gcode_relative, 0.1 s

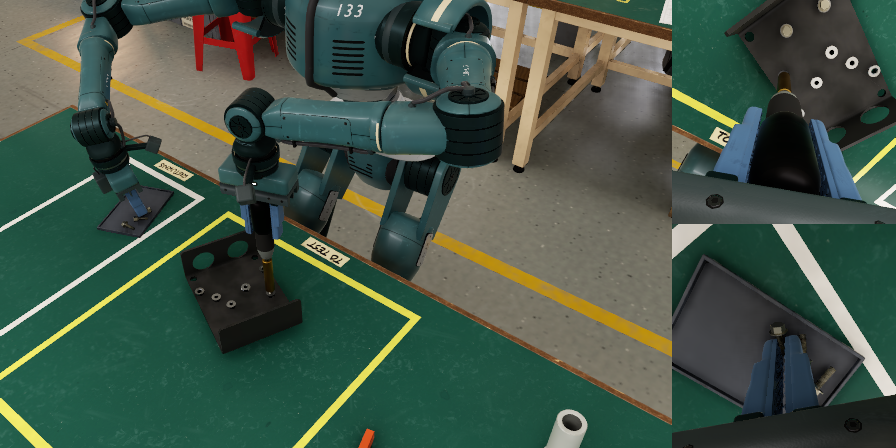R 402 -259 25, -18 9 -98, 39 92 1, 4. L 411 108 172, 0 0 -100, 33 -94 0, 36. Base. Camera 961 697 867, -59 -47 -65, -62 79 -1

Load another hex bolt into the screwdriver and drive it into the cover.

T1 G91 G1 X0.0 Y0.0 Z0.0 A0.0 B0.0 C0.0 S0.0
T2 G91 G1 X0.0 Y0.0 Z0.0 A0.0 B0.0 C0.0 S0.0
